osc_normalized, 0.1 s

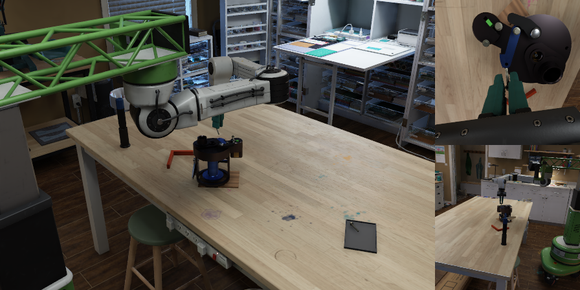R 776 201 215, -3 5 -100, -99 -15 2, 11. Base. Camera -337 -894 896, 64 63 -44, 69 -72 -2

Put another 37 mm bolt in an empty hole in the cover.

[-0.002, -0.001, -0.012, 0.000, 0.000, 0.000, 1.00, 0.000, 0.000, 0.000]
